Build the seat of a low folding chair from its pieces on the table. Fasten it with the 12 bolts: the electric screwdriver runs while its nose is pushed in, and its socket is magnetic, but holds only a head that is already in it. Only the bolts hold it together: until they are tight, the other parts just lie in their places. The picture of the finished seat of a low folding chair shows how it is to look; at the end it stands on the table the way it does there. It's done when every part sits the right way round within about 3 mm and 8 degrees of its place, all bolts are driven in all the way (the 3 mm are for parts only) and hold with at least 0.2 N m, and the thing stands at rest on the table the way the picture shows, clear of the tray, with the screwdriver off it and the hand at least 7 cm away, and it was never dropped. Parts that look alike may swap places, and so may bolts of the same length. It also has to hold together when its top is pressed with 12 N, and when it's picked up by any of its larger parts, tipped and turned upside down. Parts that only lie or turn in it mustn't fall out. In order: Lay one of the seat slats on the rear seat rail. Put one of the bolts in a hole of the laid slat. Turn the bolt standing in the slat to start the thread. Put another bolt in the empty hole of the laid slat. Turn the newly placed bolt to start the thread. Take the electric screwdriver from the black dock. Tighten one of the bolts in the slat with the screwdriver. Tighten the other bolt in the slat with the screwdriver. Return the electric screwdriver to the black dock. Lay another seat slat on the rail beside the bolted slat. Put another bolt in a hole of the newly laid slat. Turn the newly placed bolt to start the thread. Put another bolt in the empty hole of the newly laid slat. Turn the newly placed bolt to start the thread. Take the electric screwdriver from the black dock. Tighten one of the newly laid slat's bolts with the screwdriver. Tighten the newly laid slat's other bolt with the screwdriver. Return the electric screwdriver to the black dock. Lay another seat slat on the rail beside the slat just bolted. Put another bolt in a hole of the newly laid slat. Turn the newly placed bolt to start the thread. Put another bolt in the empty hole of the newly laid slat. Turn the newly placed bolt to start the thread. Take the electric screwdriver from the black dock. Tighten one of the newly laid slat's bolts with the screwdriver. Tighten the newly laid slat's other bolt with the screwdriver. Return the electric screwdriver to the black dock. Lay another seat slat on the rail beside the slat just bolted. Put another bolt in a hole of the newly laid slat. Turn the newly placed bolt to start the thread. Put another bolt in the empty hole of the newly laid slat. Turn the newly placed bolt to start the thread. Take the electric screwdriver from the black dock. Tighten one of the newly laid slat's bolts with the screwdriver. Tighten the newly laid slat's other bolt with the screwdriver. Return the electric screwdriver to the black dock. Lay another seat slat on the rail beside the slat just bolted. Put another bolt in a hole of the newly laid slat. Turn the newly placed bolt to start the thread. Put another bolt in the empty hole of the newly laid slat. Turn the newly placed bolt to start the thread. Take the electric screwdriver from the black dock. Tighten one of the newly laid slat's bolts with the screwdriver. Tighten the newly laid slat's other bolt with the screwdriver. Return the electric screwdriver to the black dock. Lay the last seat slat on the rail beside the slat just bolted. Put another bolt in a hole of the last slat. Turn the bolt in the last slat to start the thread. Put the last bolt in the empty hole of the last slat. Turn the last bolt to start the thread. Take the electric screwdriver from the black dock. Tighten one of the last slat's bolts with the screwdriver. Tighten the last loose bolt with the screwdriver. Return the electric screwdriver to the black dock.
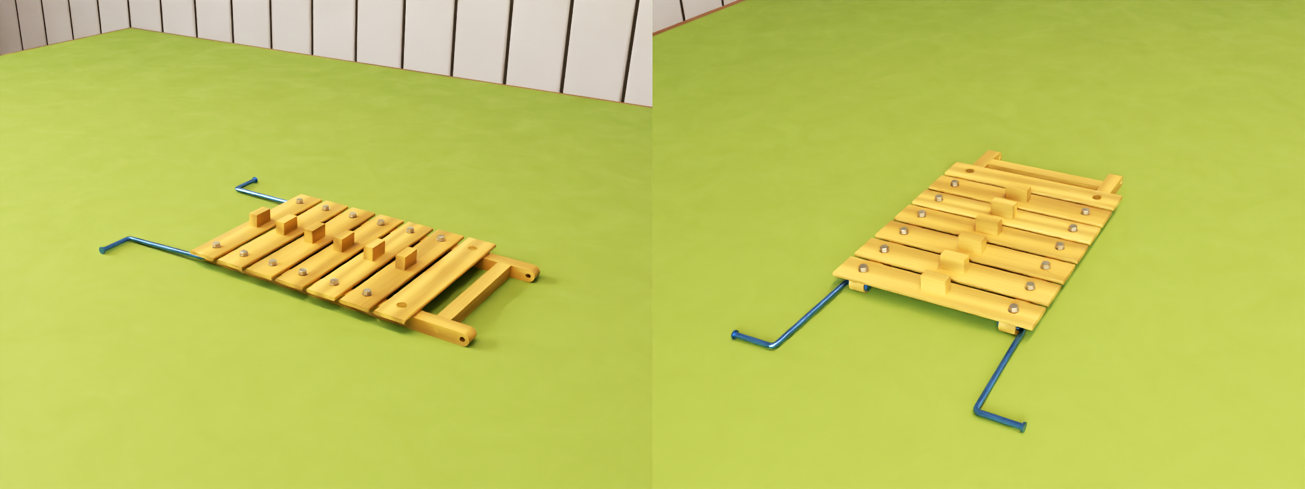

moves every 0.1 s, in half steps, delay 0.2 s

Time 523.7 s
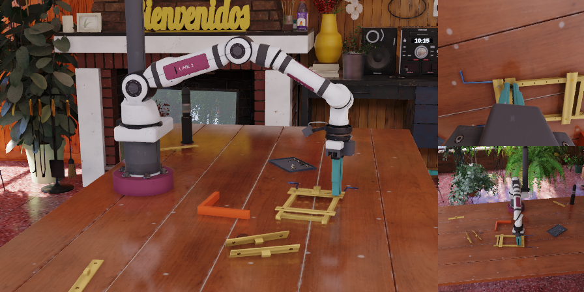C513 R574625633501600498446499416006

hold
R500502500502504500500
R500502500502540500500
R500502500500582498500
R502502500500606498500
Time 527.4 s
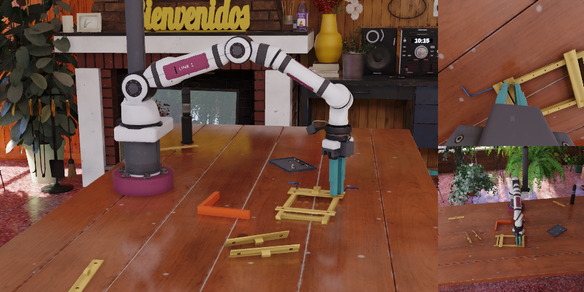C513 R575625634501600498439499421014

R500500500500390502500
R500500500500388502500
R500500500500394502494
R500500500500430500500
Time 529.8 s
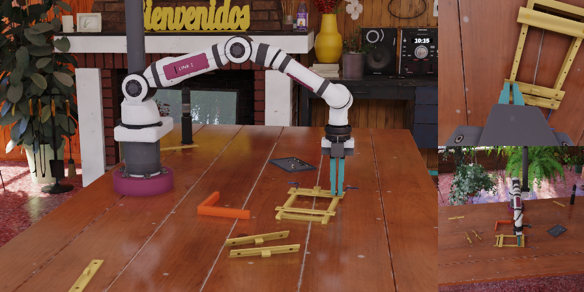C513 R576625635499600498408500540006

R500502500500610500500
R498502500498610498500
R498502500498610498500
R498502500500612500500
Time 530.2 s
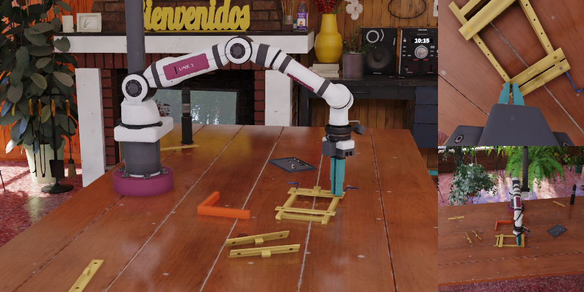C513 R577625635499600499467501594006

R500502500500606500510
R500502500500570500500
hold
R500500500500504500500
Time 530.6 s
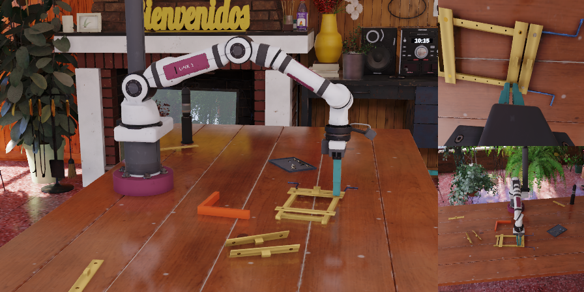C513 R577625634498600500536500593010

hold
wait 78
R500498500
R500494500
R498488500
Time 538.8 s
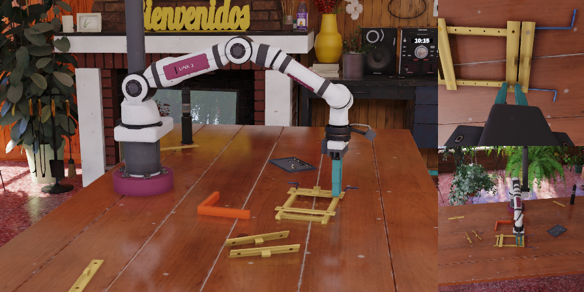C513 R577625634498600500538500593016

R498484502
R496482509500494500500
R493480523500486500500
R489480545500474500500
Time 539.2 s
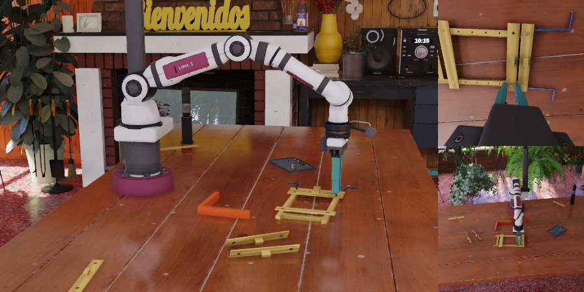C513 R577622634499600500537500593016

R485484566500460502505
R479488584500442502500
R477490595502430502500
R477494597502422502500
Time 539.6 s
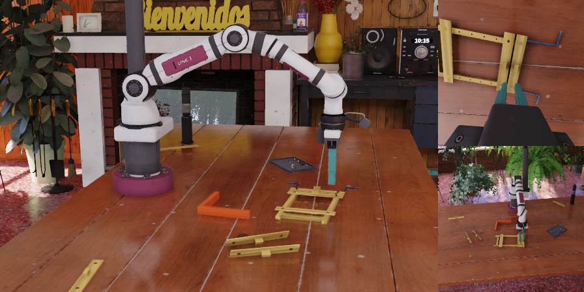C513 R574619645499600499514501599016

R477498595502418502497
R476500593502416502500
R476498591502414502500
R479498588502414502500
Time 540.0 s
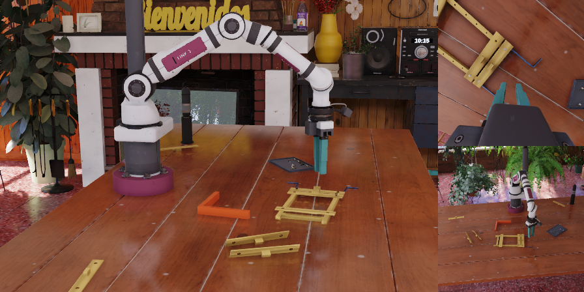C513 R570618664499600498465501594019

R481500586502416502500
R479506588502416502500
R478508591504416503500
R477510597504420503500
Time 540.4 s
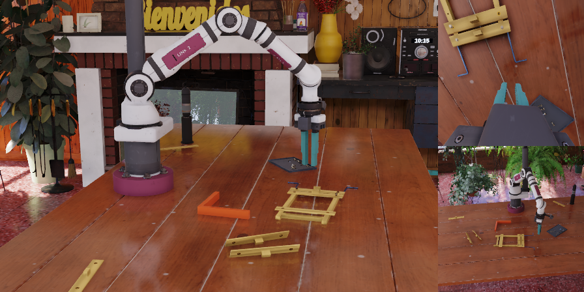C513 R564617683499600497416501555018

R479514598502428502500
R481518588502442500500
R482520570502458500500
R489518547502474500500
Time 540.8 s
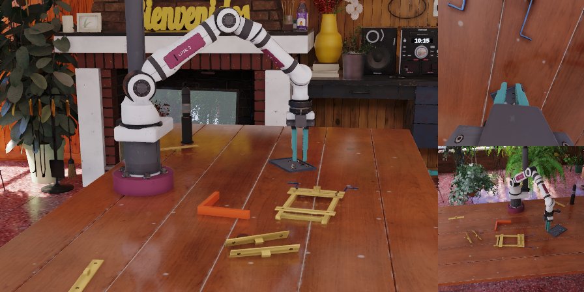C513 R558620705500600497400499494018

R497516528502484500500
R500514512
R501510504
R502508500
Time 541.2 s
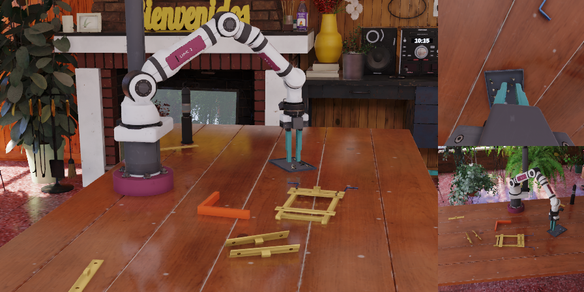C513 R556624714500600498403499476018

R500506500
hold
hold
hold
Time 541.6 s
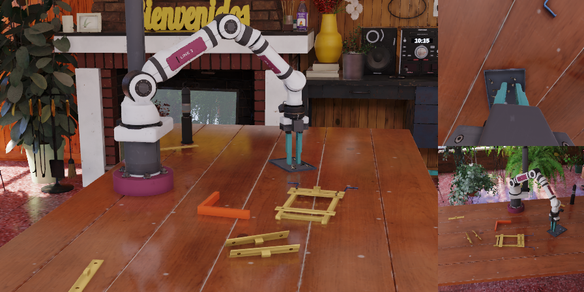C513 R556625714500600498403499477018

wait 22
R500502500500496500500
R500504500500494500500
R500508500500494500500
R500508500500494500500
